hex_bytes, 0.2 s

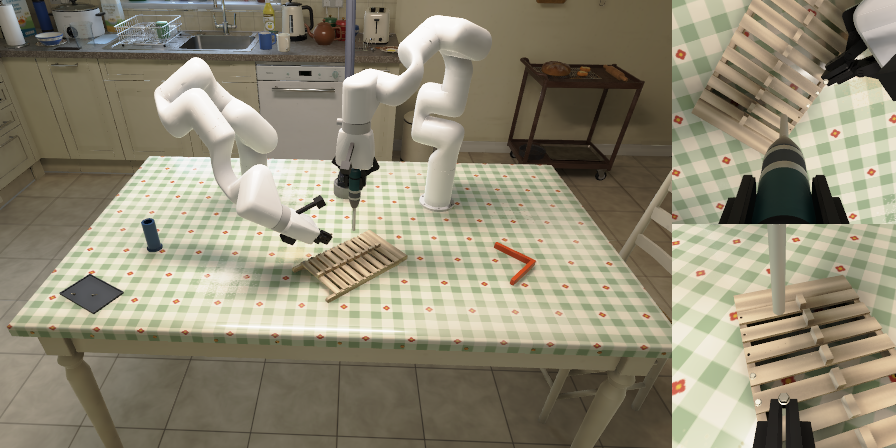R -34 800 1096, 73 61 30, 38 0 -92, 2. L 57 629 1136, 0 100 0, -95 0 31, 34. Camera 891, 0 57 82, 100 -1 0

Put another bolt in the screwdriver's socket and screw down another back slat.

8677FE96586D91A7AFFFF800800800800800800FEF
